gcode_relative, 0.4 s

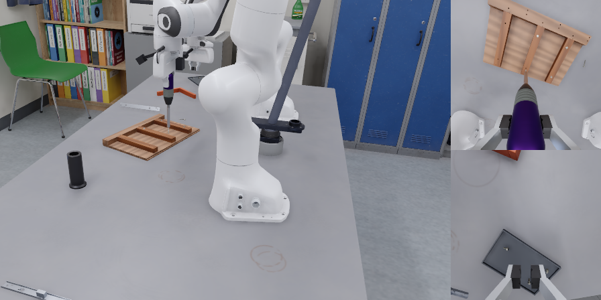R 456 -690 79, 0 18 -98, 95 -30 -6, 12. L 353 42 226, -1 0 -100, 0 -100 0, 35. Camera -71 1325 632, 15 -89 -44, -98 -19 5

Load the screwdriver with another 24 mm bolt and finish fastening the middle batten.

T1 G91 G1 X-2.9 Y-57.3 Z-18.4 A-7.5 B-0.3 C-1.7 S12.0
T2 G91 G1 X0.0 Y0.0 Z0.0 A0.0 B0.0 C0.0 S0.2
